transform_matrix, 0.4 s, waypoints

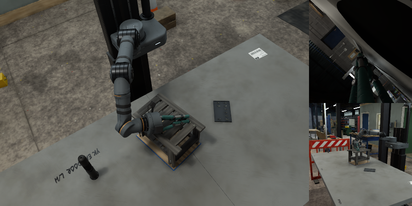R 650 -52 223, 26 93 -26, -6 -25 -97, 14. Base. Camera 1176 -459 1242, -54 26 -80, 53 84 -8
matrix: 0.964 -0.065 0.259 0.650 -0.267 -0.249 0.931 -0.052 0.004 -0.966 -0.257 0.223; gripper: 0.014
base: 0.000 0.000 0.000

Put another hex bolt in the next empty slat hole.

matrix: 0.964 -0.065 0.259 0.649 -0.267 -0.249 0.931 -0.053 0.004 -0.966 -0.257 0.226
